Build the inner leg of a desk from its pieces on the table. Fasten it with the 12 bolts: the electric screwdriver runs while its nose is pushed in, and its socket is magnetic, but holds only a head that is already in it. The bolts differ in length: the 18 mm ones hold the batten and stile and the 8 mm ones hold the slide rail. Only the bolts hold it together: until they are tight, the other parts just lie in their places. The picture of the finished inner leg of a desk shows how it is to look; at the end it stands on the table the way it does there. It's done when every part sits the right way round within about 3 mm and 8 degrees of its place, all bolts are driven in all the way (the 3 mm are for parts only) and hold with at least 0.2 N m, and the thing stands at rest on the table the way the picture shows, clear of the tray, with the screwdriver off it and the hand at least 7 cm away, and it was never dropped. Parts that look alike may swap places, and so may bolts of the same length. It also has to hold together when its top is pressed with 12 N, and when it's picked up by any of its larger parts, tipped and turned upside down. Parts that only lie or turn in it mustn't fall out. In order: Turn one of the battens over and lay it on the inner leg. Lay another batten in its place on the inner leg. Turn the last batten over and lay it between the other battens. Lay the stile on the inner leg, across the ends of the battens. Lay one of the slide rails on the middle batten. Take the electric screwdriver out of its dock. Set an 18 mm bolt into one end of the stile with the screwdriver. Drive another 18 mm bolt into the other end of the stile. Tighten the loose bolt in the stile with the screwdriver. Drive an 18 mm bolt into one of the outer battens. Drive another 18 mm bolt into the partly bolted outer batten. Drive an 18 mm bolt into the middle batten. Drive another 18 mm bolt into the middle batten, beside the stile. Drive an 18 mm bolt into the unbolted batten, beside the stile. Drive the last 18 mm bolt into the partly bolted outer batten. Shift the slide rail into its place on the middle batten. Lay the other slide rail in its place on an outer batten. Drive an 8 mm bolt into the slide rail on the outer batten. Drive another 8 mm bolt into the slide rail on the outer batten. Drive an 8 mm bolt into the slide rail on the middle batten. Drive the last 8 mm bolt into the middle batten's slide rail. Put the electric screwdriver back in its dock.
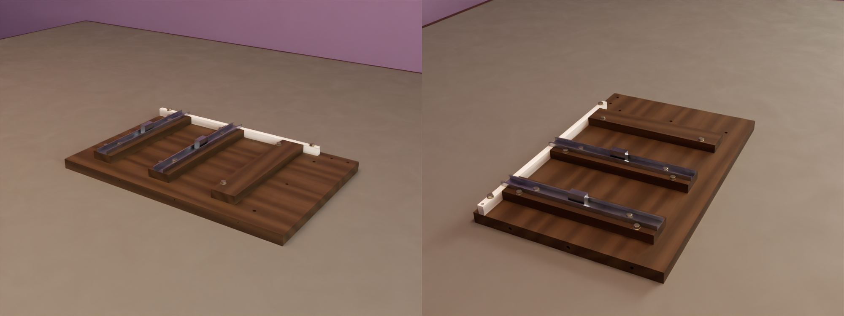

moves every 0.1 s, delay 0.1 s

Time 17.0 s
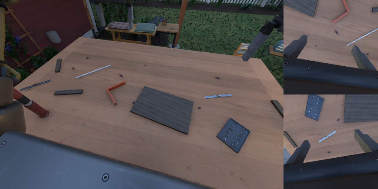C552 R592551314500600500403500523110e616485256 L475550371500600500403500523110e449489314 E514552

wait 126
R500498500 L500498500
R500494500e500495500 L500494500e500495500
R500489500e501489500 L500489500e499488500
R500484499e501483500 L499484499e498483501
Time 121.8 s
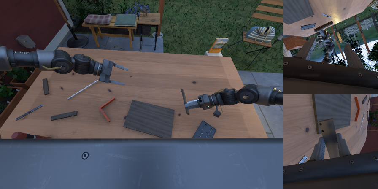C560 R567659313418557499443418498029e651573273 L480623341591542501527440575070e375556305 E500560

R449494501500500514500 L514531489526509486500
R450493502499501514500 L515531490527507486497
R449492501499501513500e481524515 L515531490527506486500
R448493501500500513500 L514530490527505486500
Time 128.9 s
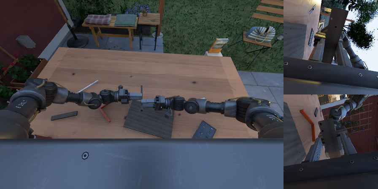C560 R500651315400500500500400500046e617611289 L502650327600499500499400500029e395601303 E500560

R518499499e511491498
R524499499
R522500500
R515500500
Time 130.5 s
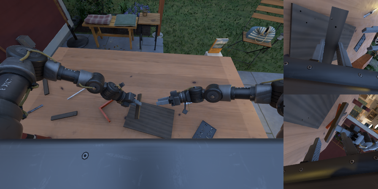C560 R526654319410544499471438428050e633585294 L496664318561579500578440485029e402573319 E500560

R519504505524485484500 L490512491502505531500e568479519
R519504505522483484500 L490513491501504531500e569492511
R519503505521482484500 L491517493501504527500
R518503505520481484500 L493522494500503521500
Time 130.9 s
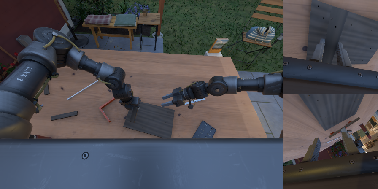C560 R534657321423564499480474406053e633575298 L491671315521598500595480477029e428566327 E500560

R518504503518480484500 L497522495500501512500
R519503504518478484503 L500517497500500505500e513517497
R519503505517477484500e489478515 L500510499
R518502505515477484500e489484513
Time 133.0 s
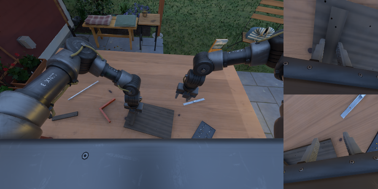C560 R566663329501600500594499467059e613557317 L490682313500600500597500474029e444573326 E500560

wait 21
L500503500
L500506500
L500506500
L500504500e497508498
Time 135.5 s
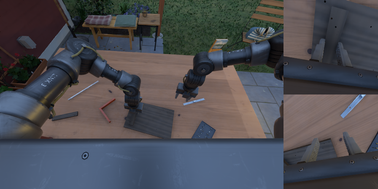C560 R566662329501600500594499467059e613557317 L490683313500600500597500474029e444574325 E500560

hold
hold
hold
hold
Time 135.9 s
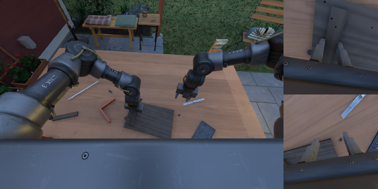C560 R566663329501600500594499467059e613557317 L490684313500600500597500474029e443576325 E500560

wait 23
L501501499500500500514
L501501499500500500511
hold
hold
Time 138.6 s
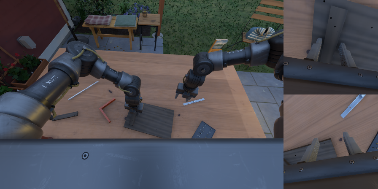C560 R566663329501600500594499467059e613557317 L490684313500600500597500474043e443576325 E500560

hold
L499497500
L499493500
L500485500
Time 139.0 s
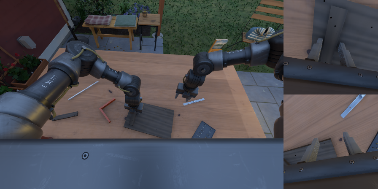C560 R566663329501600500594499467059e613557317 L490683313500600500597500474040e443576325 E500560

L500478501
L500479501
L500486500
L500493499
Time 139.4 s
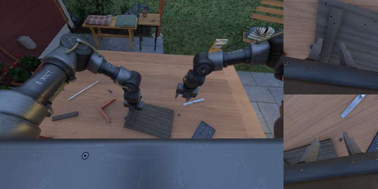C560 R566663329501600500594499467059e613557317 L490675313500600500597500474040e442570326 E500560

hold
hold
hold
L500500500
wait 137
L499499500
L495497500501498500500
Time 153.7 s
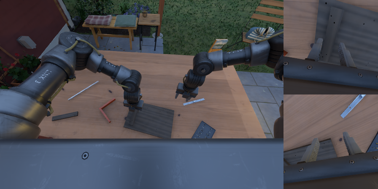C560 R566663329501600500594499467059e613557317 L490674313500600500597500474040e442569327 E500560

L488495499501495500505
L474495498500489500500
L461496498500483500504
L453497497500479500500
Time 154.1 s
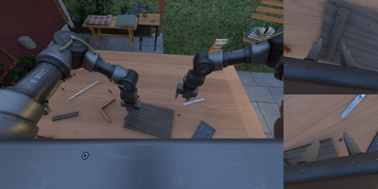C560 R566663329501600500594499467059e613557317 L484672313500600501598500482045e436568327 E500560

L452498496500478500500e451496495
L451498495500478500500
L450498495500478500504
L448499495499477500500
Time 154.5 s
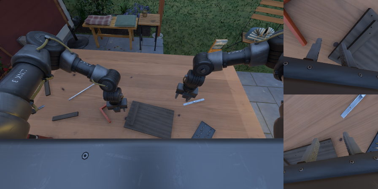C560 R566663329501600500594499467059e613557317 L464672312500600501599500515044e415567325 E500560

L447500496499477500505
L448500498500478500500
L448499498500478500500
L450499497500478500500e448501466
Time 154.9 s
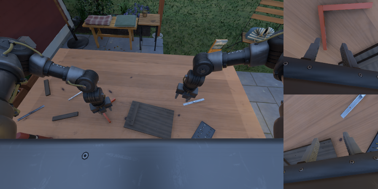C560 R566663329501600500594499467059e613557317 L441672310500600500588500547050e391567315 E500560

L451499497500478501504e451504462
L450498497500477501500
L449496497500477500500
L450497495500478500500
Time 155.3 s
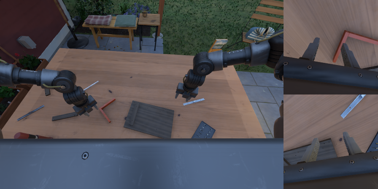C560 R566663329501600500594499467059e613557317 L419671309500600500567500574054e370566299 E500560

L450496496500478500504
L450497496500478500500
L448497496500477501500
L447497496500477501500e480490464
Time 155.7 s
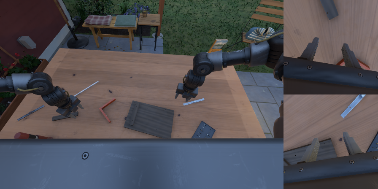C560 R566663329501600500594499467059e613557317 L397669307500600500539500592058e355563281 E500560

L447497496500478500504
L448498496500478500500
L451499496500478500500
L458499497500481500500
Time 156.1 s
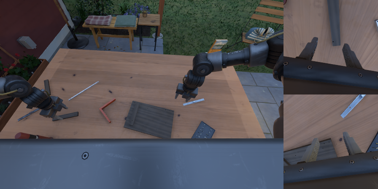C560 R566664329501600500594499467059e613558317 L375669305500600500507500600062e348560266 E500560

L465499498500485501500
L473499498500488501500
L479498499500490501505
L489499500501494500500
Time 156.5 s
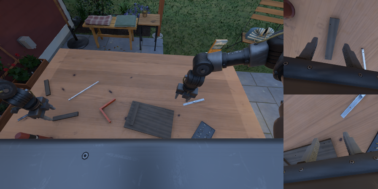C560 R566664329501600500594499467059e613558317 L359668303500600499482500598062e346559259 E500560

hold
hold
L500499500500500500497
hold
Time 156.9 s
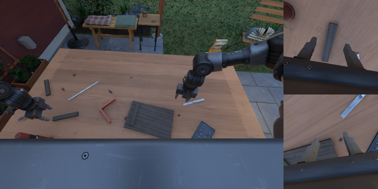C560 R566664329501600500594499467059e613558317 L356668303500600500477500597067e345559258 E500560

hold
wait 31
L500500500500500500503
L502503500
L505506501500500500492
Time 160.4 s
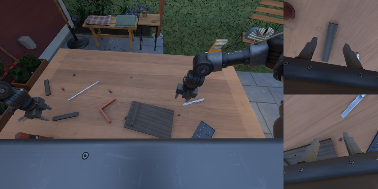C560 R566664329501600500594499467059e613558317 L356668303500600500477500597064e345559257 E500560

L509513503
L514520504500500501485
L518525505
L520528505
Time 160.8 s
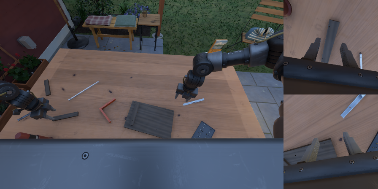C560 R566664329501600500594499467059e613558317 L359674305499600500477500597048e347562262 E500560

L515527503
L508524502
L503517501
L501511501500500499503
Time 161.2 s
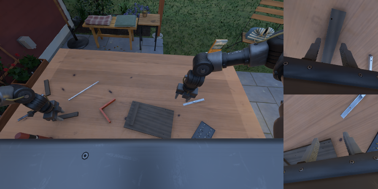C560 R566664329501600500594499467059e613558317 L366685306499600500477500597048e350568269 E500560

L501505501
L500501501500500500496
hold
L500500499500500500466
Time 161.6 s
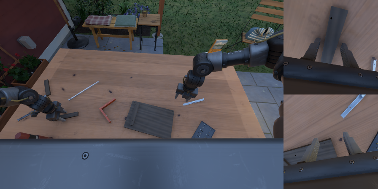C560 R566664329501600500594499467059e613558317 L366688307500600500477500597051e351570271 E500560

hold
hold
hold
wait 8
L500498500
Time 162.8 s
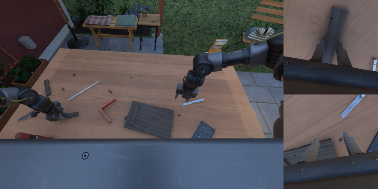C560 R566664329501600500594499467059e613558317 L366688306500600500477500597029e351570271 E500560

L500494500
L500487500
L500478500
L500475500
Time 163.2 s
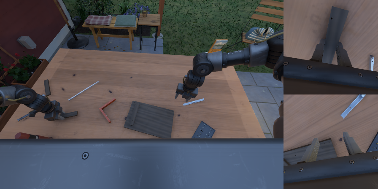C560 R566664329501600500594499467059e613558317 L366684306500600500477500597029e351569269 E500560

L499480500
L499489500
R500500501 L500495500
hold
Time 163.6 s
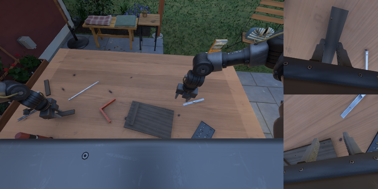C560 R566664329501600500594499467059e613558317 L366677307500600500477500597029e348565266 E500560

hold
hold
hold
R502500498 L502500503e502498506 B500500493
R507500495500502500500 L506500509500501500500 B500500480
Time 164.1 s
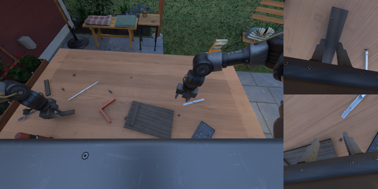C560 R566664329501600500594499467059e613558317 L366677306500600500477500597029e348565266 E500560

R516500491500504500500 L513499519500504501500 B500500465
R523501488500505501500 L519499524500505501500 B500500453
R524501487500506501500 L522498526500506501500 B500500443
R521501486500505500500 L520499523500505500500 B500500435
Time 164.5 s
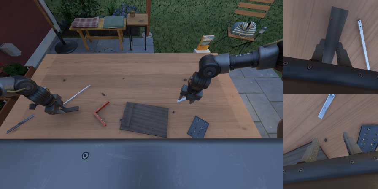C560 R573664325501600500592499461059e617558316 L372677314500600500482500598029e350565269 E500560

R516500488500504500500 L516499518500504500500 B500500430
R511499491500503500500 L511500513500503500500 B500500427
R507499493500502500500 L507500509500503500500 B500500427
B500500430
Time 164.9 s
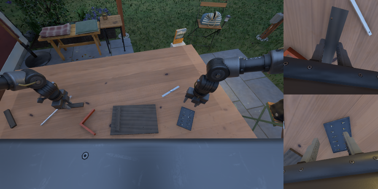C560 R579664321500600499590499456059e623558312 L377677322499600500488500599029e354566277 E500560

R499500501 L499499498500499500500 B500500437
R493500505500498500500 L493500491500498500500 B500500447
R486499508500497499500 L487500485501497500500 B500500458
R482499511500496499500 L483501480501496500500 B500500470
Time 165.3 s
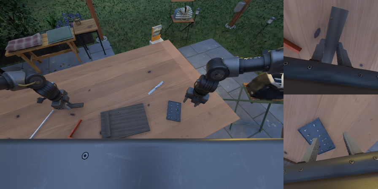C560 R577664322500600499590500457059e623558310 L376677320499600499487500599029e354566279 E500560

R480499513500495500500 L480501477500494500500 B500500484
R479500514501494500500e479498514 L480500475500494499500 B497500496
R479500513501494500500 L482500475500495499500 B487500502
R483499508500496500500 L487500479500496500500 B474500503
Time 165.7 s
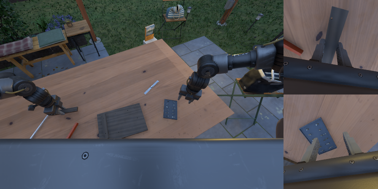C560 R569665327501600500593499465059e617558314 L368678310499600500479500598029e351566271 E500560

R490498501500498500500 L492498485 B462500503
R496497498 L497497490501499500500 B452500504
R499498498 L499498494 B444500505
L499499497 B440500505
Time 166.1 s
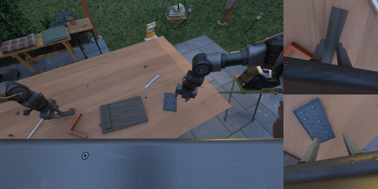C560 R565664330501600500594499467059e613559320 L365678306500600500476500597029e349565269 E500560

R499500501500499500500 B438500505
L499500499500499500500 B441500506
R499500501 B446500506
B455500505
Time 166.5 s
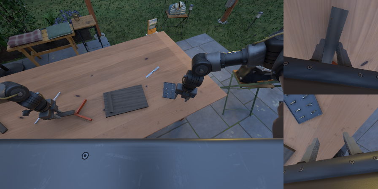C560 R565664330501600500595499468059e612559321 L365678305500600500476500597029e348565269 E500560

R501501501 L501500502 B466500503
R503502502 L502501505499501500500 B479500502
R503502502500501500500 L502501506
R502502501 L502501505
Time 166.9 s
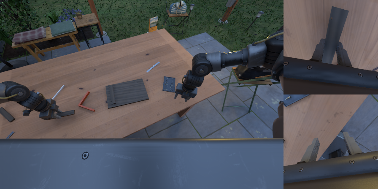C560 R565664330501600500595499468059e612559319 L365678306500600500476500597029e348565267 E500560

R502502501 L502501505
hold
hold
hold
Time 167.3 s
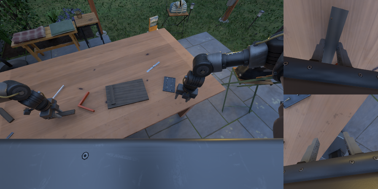C560 R566665329501600500594499467059e613559316 L366678306500600499476500597029e349565266 E500560

hold
hold
R500500501
hold
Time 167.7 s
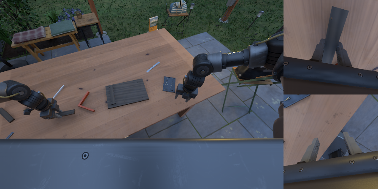C560 R566665329501600500594499467059e613559317 L366678306500600500476500597029e349565266 E500560

hold
hold
hold
hold
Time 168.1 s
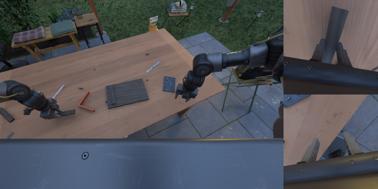C560 R566664329501600500594499467059e613559317 L366678307500600500476500597029e349565267 E500560

hold
hold
hold
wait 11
L501496500
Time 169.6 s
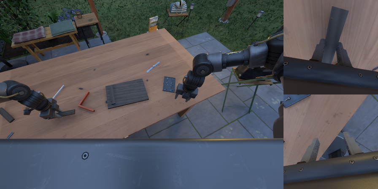C560 R566664329501600500594499467059e613559317 L366678307500600500476500597029e349565266 E500560

L503490501500501500500
L513489506500505500500
L526492512500510500500
L538495518500514500500
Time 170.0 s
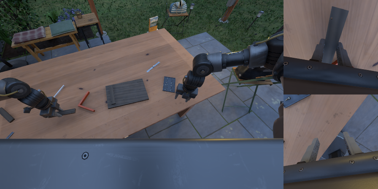C560 R566664329501600500594499467059e613559317 L370674308500600500481500598029e349564267 E500560

L544498521500515500500
L546500523500516500500
L546501522500517500500e524505539
L546501521500517500500
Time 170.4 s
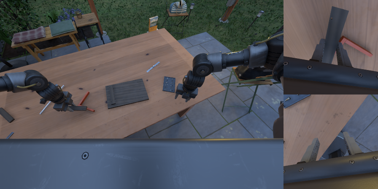C560 R566664329501600500594499467059e613559317 L388674317500600500505500600029e355566279 E500560

L546501522500516500500
L545501522500516500500
L544501522500516500500
L545500521500517500500e534502533
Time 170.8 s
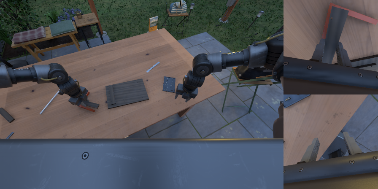C560 R566665329501600500594499467059e613559317 L408674327500600500529500596029e367569296 E500560

L545500521500517500500
L546500521500516500500
L547500521500516499500
L546500521501516500500
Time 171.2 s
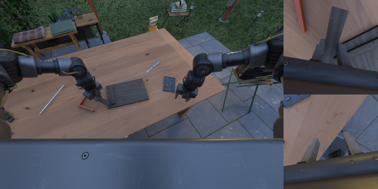C560 R566664329501600500594499467059e613558317 L428675336500600500552501586029e383570309 E500560

L545500521501516500500e544499523
L545499522500517500500
L546499522500517500500
L546500520500516500500
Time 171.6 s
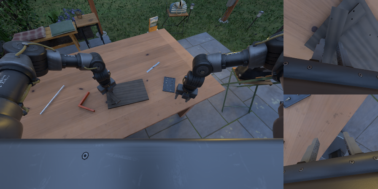C560 R566665329501600500594499467059e613559317 L447675346500600500572501570029e402571320 E500560

L546499521501516500500
L545500521501516500500
L543501522500516499500
L544501522500517499500
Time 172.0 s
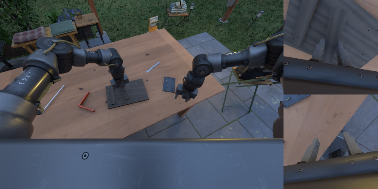C560 R566665329501600500594499467059e613559317 L467675355500600500586501550029e423572325 E500560

L544501521501517500500
L539507518501514501500
L530514514501510500500
L518517508501507500500
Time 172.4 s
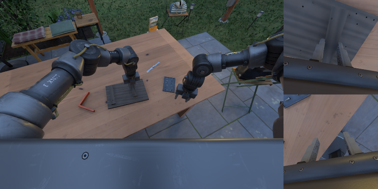C560 R566665329501600500594499467059e613559317 L484678364500600499595501530029e448575325 E500560

L507516503
L500510500
hold
hold
